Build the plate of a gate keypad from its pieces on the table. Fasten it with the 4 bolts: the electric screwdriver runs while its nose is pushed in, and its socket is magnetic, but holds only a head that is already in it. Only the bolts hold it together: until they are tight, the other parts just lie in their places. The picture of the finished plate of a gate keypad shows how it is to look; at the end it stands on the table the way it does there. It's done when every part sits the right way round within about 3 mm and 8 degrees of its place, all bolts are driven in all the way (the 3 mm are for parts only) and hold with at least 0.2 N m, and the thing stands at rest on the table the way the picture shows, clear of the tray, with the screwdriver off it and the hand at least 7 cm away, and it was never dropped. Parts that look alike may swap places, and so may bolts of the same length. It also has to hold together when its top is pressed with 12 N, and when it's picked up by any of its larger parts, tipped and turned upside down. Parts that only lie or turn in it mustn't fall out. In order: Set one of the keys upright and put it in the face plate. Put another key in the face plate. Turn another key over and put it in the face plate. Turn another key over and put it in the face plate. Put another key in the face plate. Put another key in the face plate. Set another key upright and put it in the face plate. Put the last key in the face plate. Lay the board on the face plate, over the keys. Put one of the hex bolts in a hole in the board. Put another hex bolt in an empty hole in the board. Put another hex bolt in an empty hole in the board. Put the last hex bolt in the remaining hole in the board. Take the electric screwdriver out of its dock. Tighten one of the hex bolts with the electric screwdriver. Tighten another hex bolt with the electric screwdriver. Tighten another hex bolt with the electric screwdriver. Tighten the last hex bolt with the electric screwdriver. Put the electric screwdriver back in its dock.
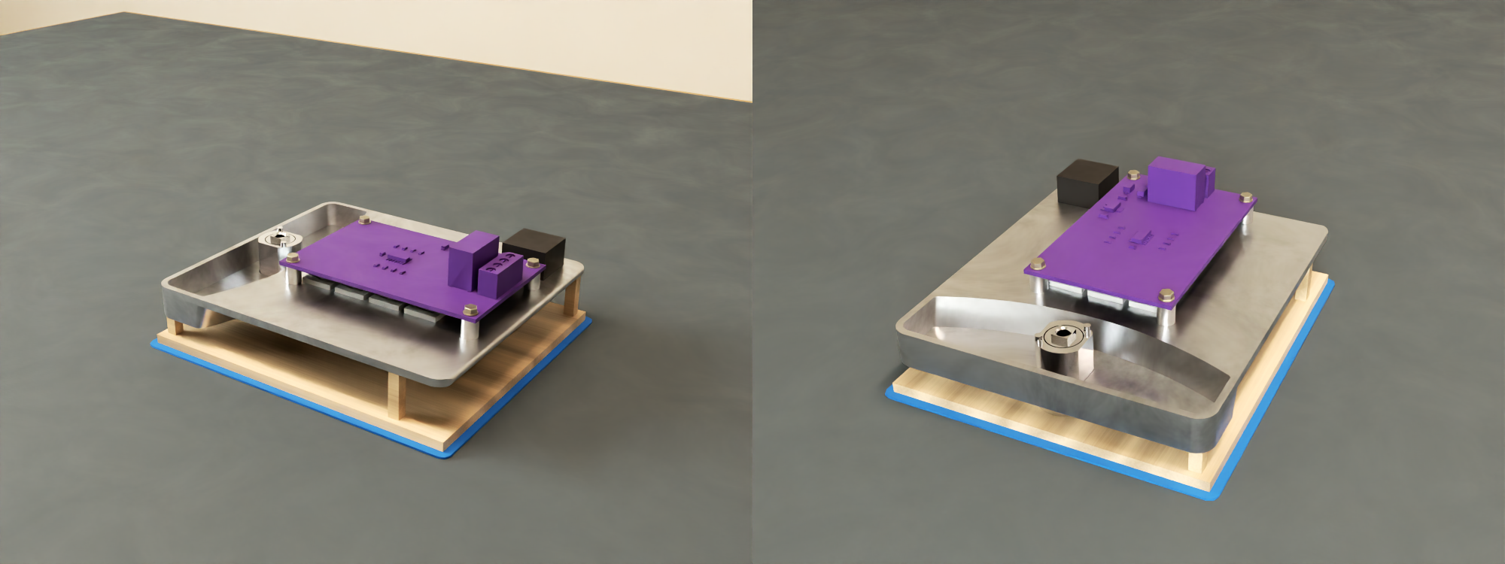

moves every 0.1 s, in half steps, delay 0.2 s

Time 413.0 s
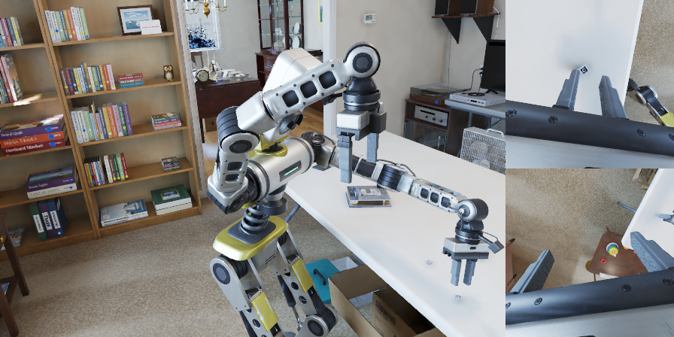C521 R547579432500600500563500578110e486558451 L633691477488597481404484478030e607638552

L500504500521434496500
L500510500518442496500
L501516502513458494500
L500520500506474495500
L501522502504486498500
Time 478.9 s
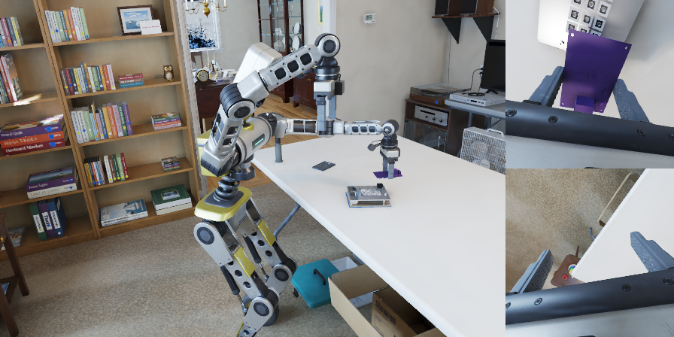C521 R547579523500600501541499591110e483558526 L635679649501600500502500600070e575630688

L445534483499510503500
L454534485499508503500
L470528488
L486518494500502500500
L496510500
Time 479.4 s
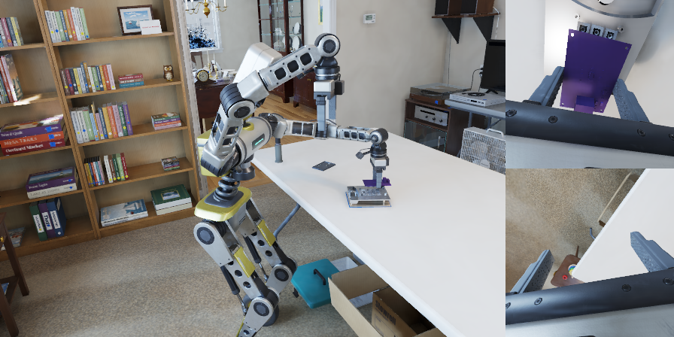C521 R547579523500600501541499591110e483558526 L622687645499600499510501599070e571635695

L498504501
hold
hold
hold
hold
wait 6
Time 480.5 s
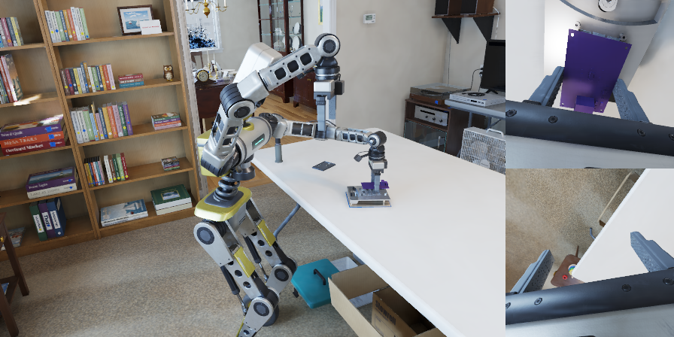C521 R547579523500600501541500591110e483558526 L621689645500600499511501599070e570636696

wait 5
L500502500
L498504501
L494508501502500499500
L492512502504500500500
L490516503
L493518499
L496518500
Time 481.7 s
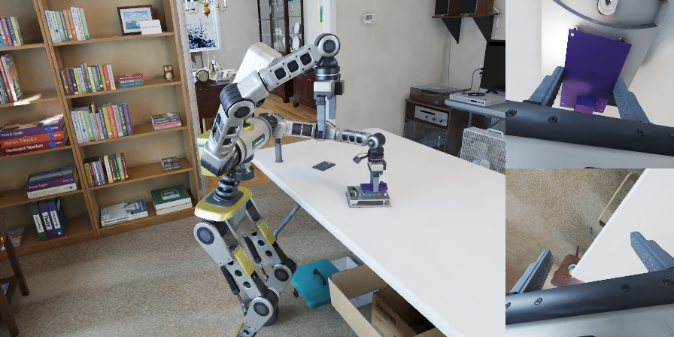C521 R547579523500600501541500591110e483558526 L620691645500600501511499599070e570637696

L498514501
L501508502
L500506500
L500506500
hold
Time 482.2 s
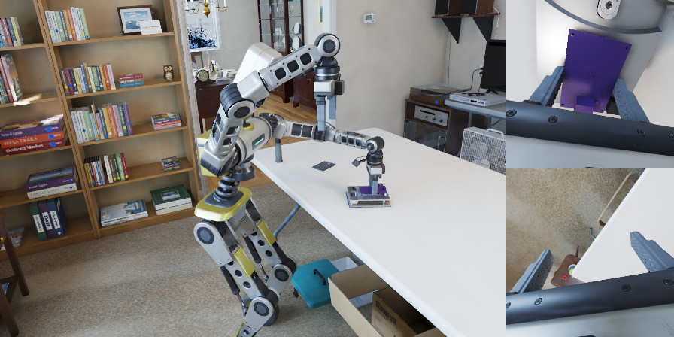C521 R547579523500600501541500591110e483558526 L619695645500600501511499599070e569638696

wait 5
L500502500500500500514
L500502500500500500510
hold
L500496500
L500488500
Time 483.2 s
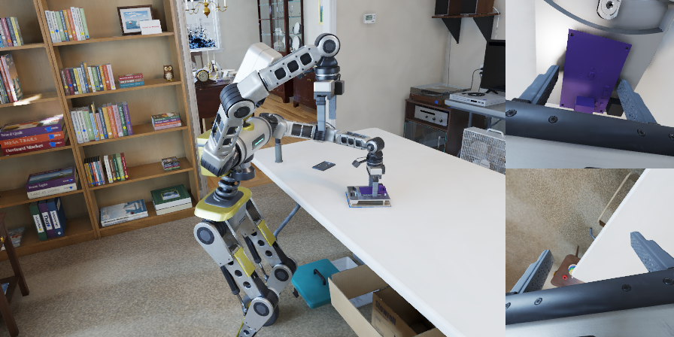C521 R547579523500600501541500591110e483558526 L619695645500600502511498599080e569638696

L500478500
L498470501
L500470500
L500476500
L500486500
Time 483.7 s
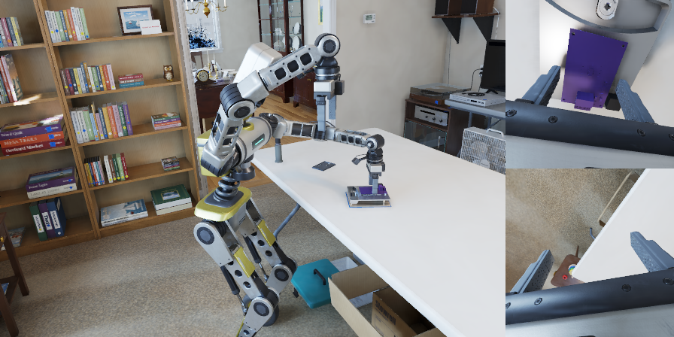C521 R547579523500600501541499591110e483558526 L619691645500600502511499599080e570637697

hold
hold
hold
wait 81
L500496500
L498490501
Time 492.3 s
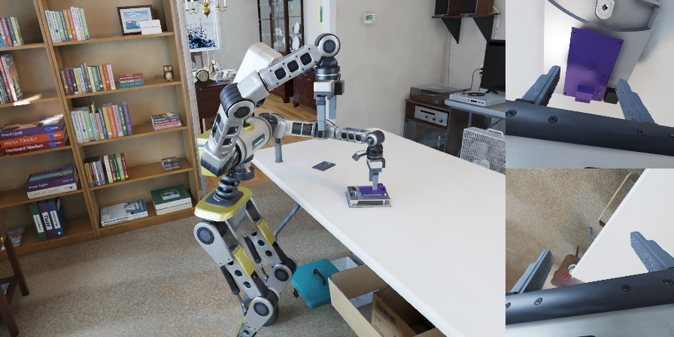C521 R547579523500600501541500591110e483558526 L619688645500600501511499599080e570636697

L496482511500492500500
L492476524500482500460
L485480546500466500460
L476490568499450498460
L470500582499438498478
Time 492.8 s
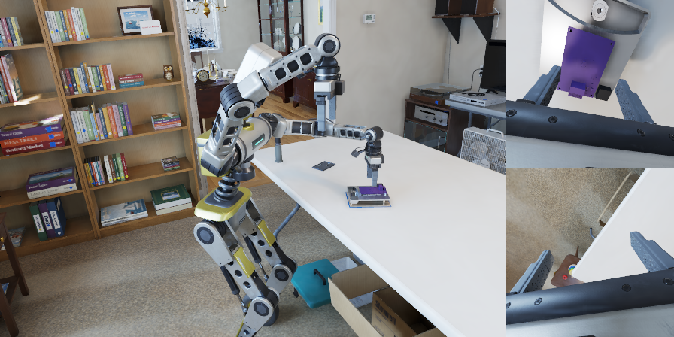C521 R547579523500600501541499591110e483558526 L618684649500600501501499600063e569634699

L467504590500432500500
L466508593500430500500
L466510598500428500500
L465510600500428500500
L464510598500428500500
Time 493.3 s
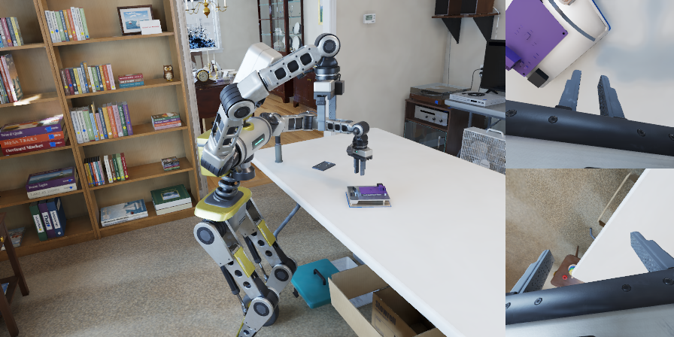C521 R547579523500600501541499591110e483558526 L609684673501600501443499582026e557630718

L463508597500430500500
L465508596500430500500
L465508596500428500500
L464508594500428500500
L464508594500428500500
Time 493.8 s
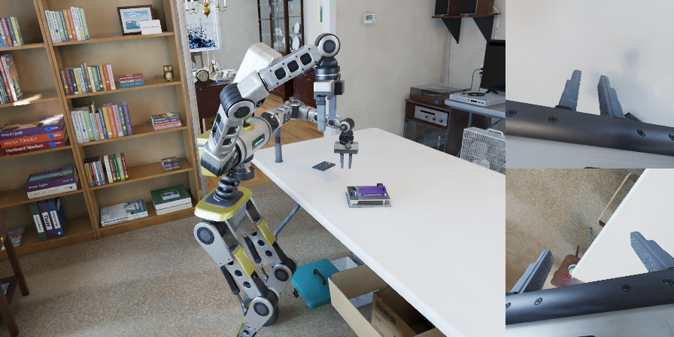C521 R547579523500600501541499591110e483558526 L600687700500600501404500527026e540617732

L465508596499430498500
L466508598499430498500
L464506598500428500500
L465506596500428500500e470480504
L468508592500430500500
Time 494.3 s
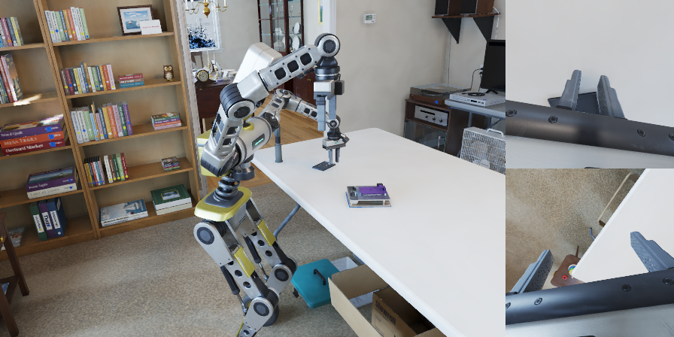C521 R547579523500600501541499591110e483558526 L590689726501600500408501460026e527603737

L469512589500432500500
L467518586500436500500
L473520572500448500500
L481522552500464500500
L489524528500480500500
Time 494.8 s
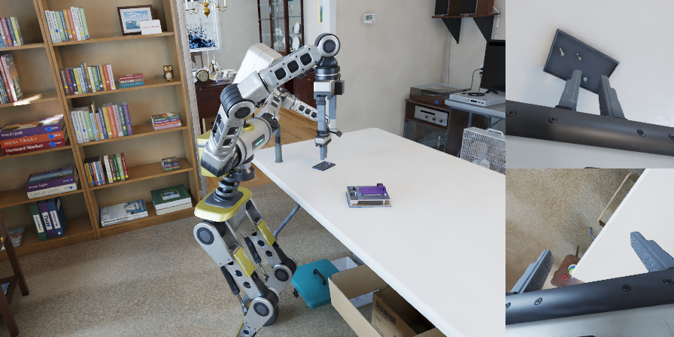C521 R547579523500600501541499591110e483558526 L581692751500600500451500413026e521599737

L496520511500492500500
L501512502
hold
hold
hold
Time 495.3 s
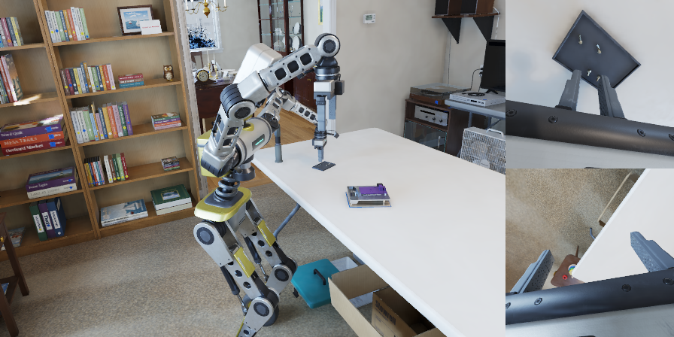C521 R547579523500600501541500591110e483558526 L579697756500600500463500407026e523601737

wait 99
L500500500500500500484
L502506499500496500500
L505514497500490500500
L506522499500488500500
L506528499500492500500
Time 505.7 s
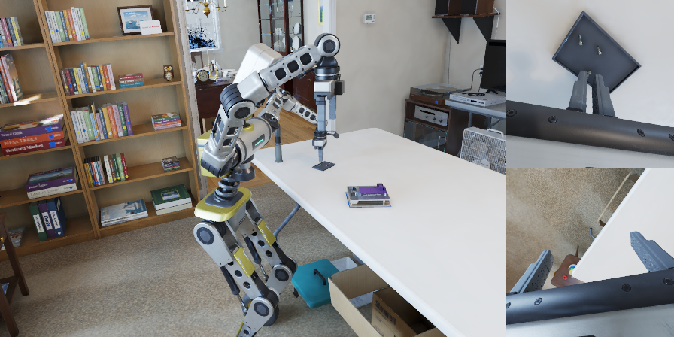C521 R547579523500600501541499591110e483558526 L580698756500600500465500406009e523601737

L504526500500496500500
L503518501
L500512500
L500506500
L500504500
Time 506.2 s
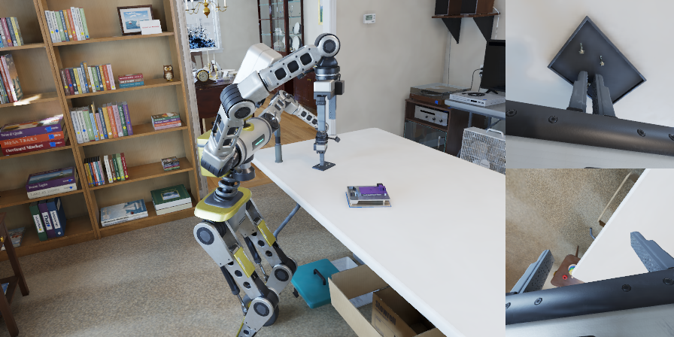C521 R547579523500600501541499591110e483558526 L581704756500600500470500405009e527605737

hold
R500500500
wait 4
L500504500500500500497
hold
hold
hold
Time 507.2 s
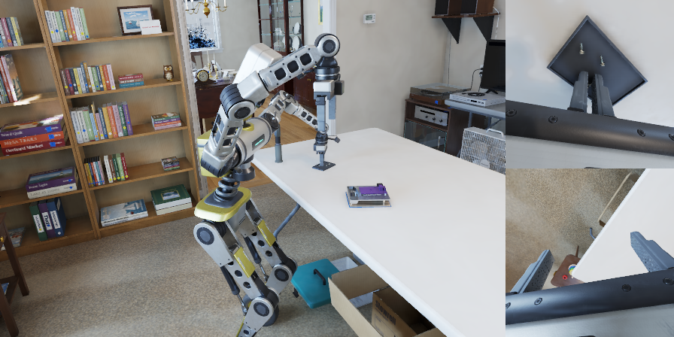C521 R547579523500600501541499591110e483558526 L581704756500600500470500404007e527605737

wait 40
L500498500
L500488500
L501470497
L503456492497502499500
L512454474492506497500
L521458453485512496500
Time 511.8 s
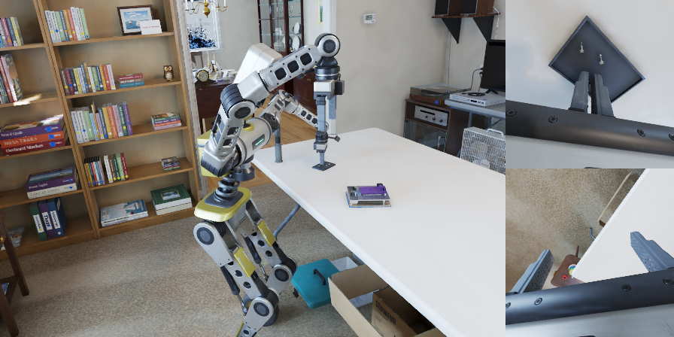C521 R547579523500600501541500591110e483558526 L581701756500600500470500404006e526604737

L530470429477516494500
L538482410470522490500
L542490396469524487500
L545492393468524485500
L544492391467524483500
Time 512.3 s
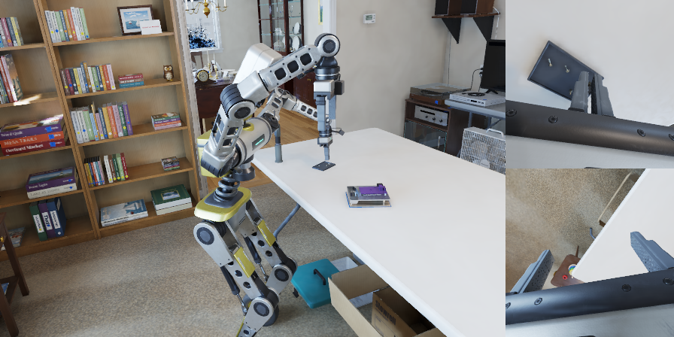C521 R547579523500600501541500591110e483558526 L587692741504598483458486410006e523602737

L542490392466524481500
L545488393468524480500
L546486394469522478500
L547486394468520476500
L545486393470520475500
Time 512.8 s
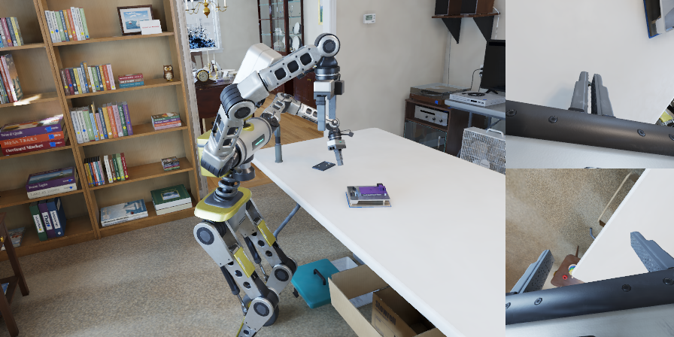C521 R547579523500600501541500591110e483558526 L599689711512587452435470430006e528609737

L546486394470518475500
L544488395469518473500
L541490399470516472500
L538488398472514471500
L538488398471512470500e544530471
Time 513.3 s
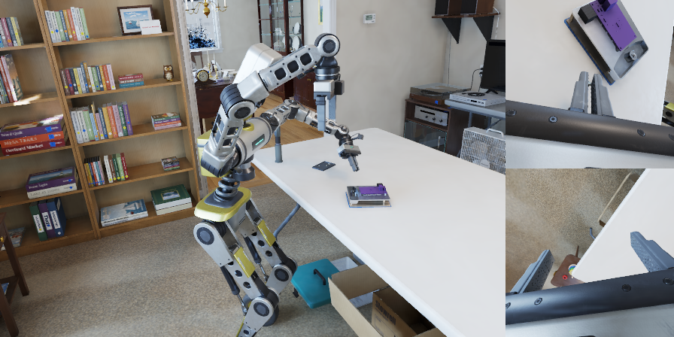C521 R547579523500600501541500591110e483558526 L612685681519565426417470453006e538617733

L537488399471512470500
L534492411475510472500
L526502431482506478500
L518506455488502486500
L511508477494502492500
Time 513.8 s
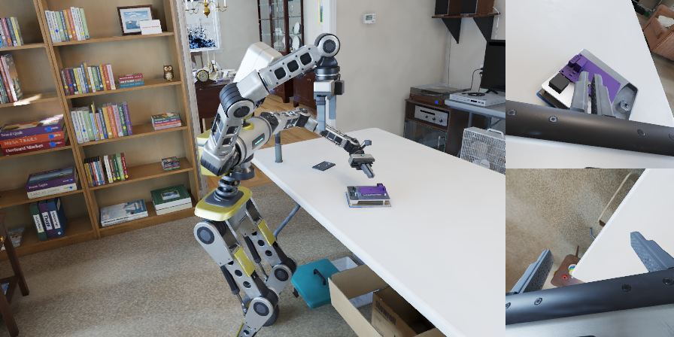C521 R547579523500600500541500591110e483557525 L622682654522538410406484470006e550627725

L505506493
hold
hold
hold
L500500500
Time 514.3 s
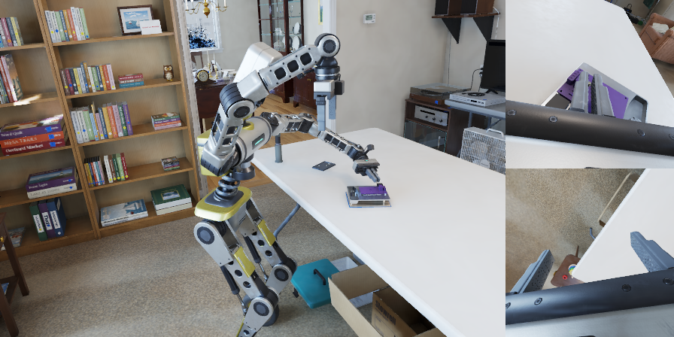C521 R547579523500600501541499591110e483557526 L624684648523531408404490472006e553632721

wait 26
L505500502
L515500504
L528502506
L536504509
L533512508
L522522504
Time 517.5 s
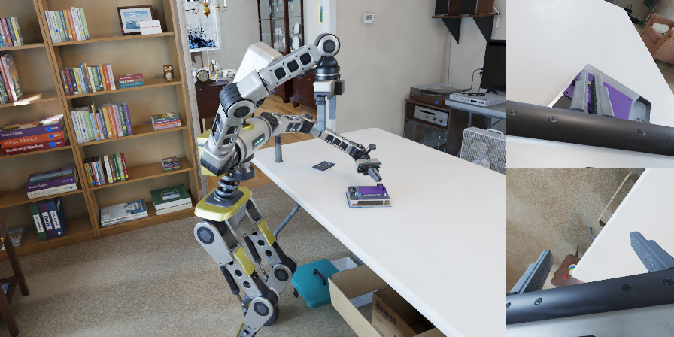C521 R547579523500600501541500591110e483557526 L628684648523531408404490472006e555633719

L510528502
L501522502
L500514500
L500510500e504500496
hold
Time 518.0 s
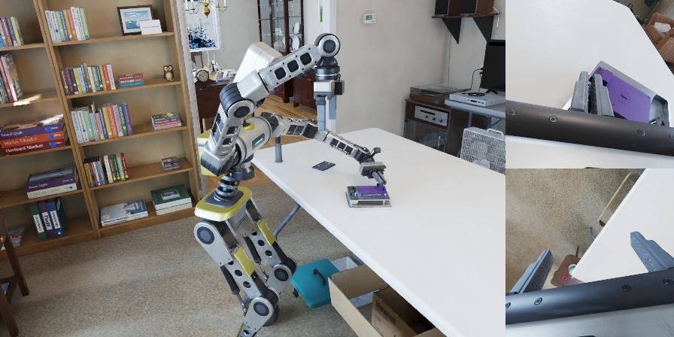C521 R547579523500600501541500591110e483557526 L633689650523531408404490472006e558637714

L501504502
hold
hold
hold
hold
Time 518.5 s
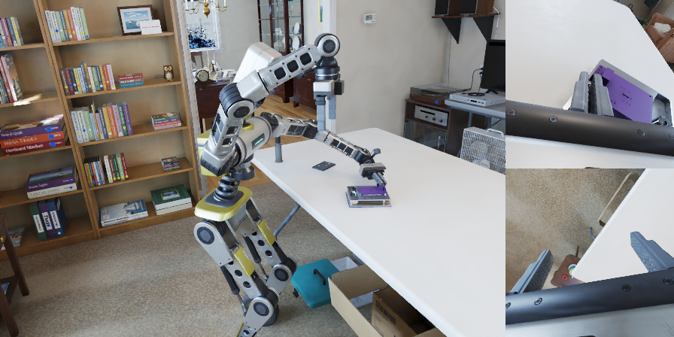C521 R547579523500600501541499591110e483557526 L633690650523530408404490472007e559637713

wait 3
L501504502
L502506504
hold
L502504504
hold
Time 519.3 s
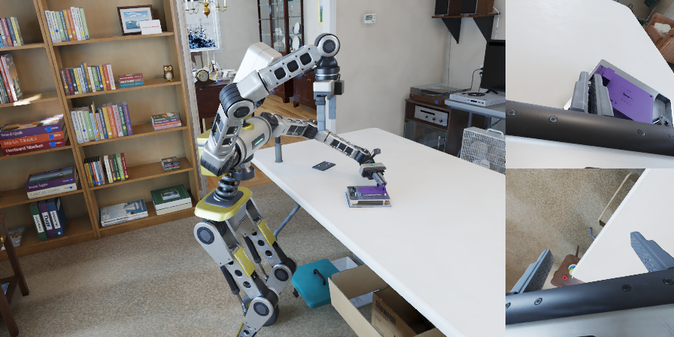C521 R547579523500600501541499591110e483557526 L633690650524530408404490472007e559638713

hold
hold
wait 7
L501500502500500500511
hold
hold
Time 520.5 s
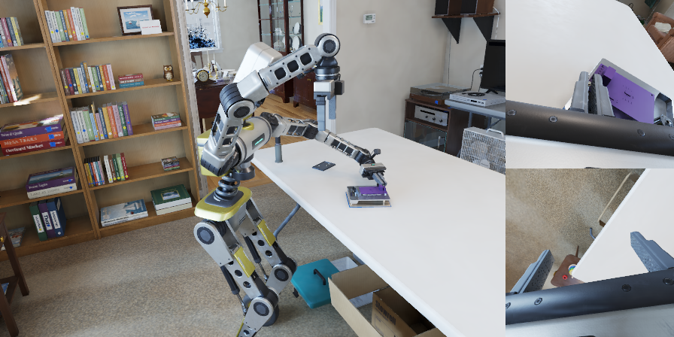C521 R547579523500600501541500591110e483557526 L633691650523531408404490472006e559638713

hold
hold
hold
hold
hold
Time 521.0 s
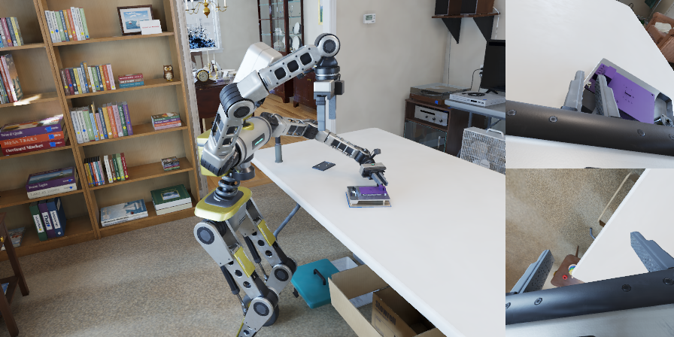C521 R547579523500600501541500591110e483557526 L633691650523531408404490472017e559638713

hold
L500496500
L500492500
L499482503
L499474507
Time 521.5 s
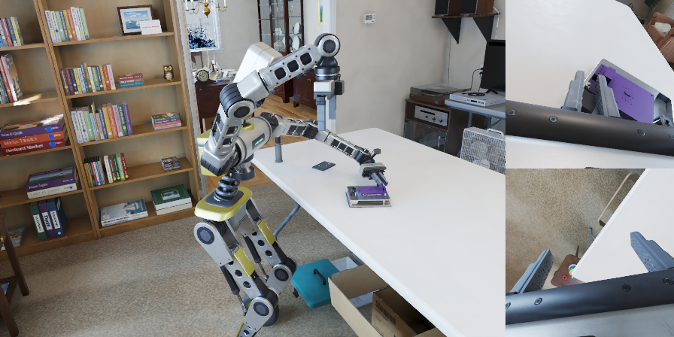C521 R547579523500600501541500591110e483557526 L633690650523531408404490472017e559638713

L499474507
L498480505500500500509
L499488503
hold
hold
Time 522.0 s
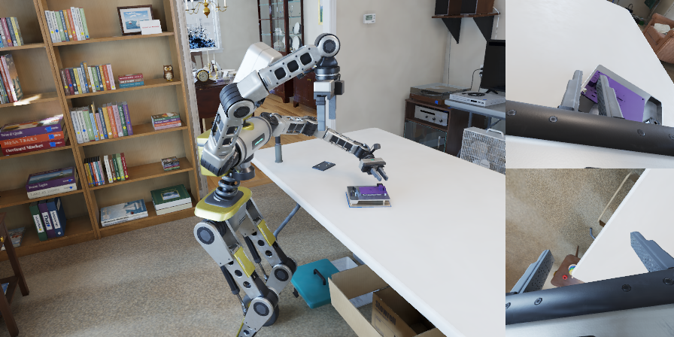C521 R547579523500600501541499591110e483557526 L633684652523531408404490472027e558634716

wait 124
L500498500
L501490502
L497484508504500503500
L488480521506498508500
L477484538511496513500
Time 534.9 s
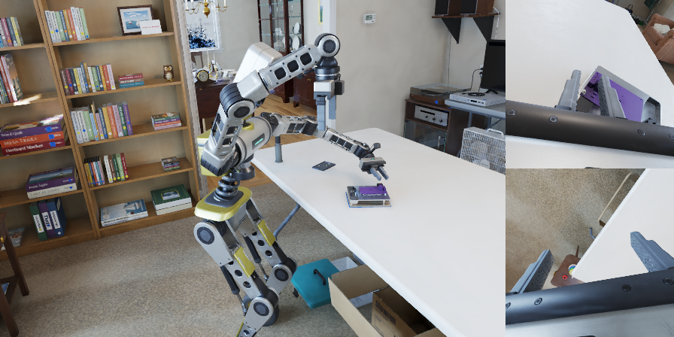C521 R547579523500600501541500591110e483557526 L633683652523531408404490472026e557634716

L463494561518494518500
L454504577523492524500
L448512589527490527500
L447516591529490526500
L448516593529488526500
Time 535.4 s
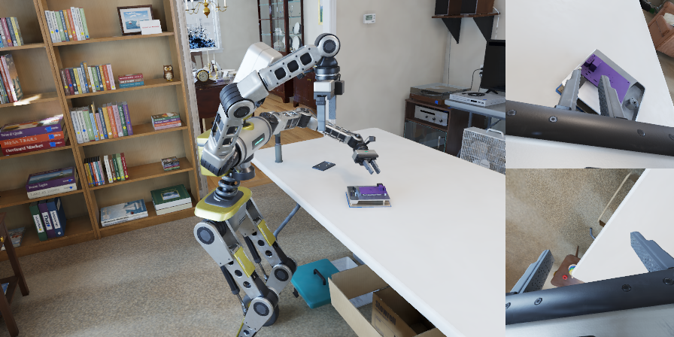C521 R547579523500600501541499591110e483557526 L625681665522546414408481465026e549625726

L448516593529486526500
L446516594529484526500
L446514594530484525500
L449512595530484523500e457480517
L449510595530482523500
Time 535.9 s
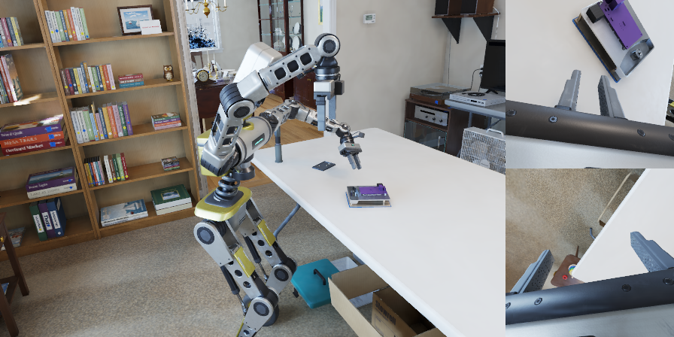C521 R547579523500600501541499591110e483557526 L611685690518572433420471447026e536615734

L447512596530480521500
L445512597531480518500
L444512598531480518500e466478508
L445510597531480518500
L445510597532478515500
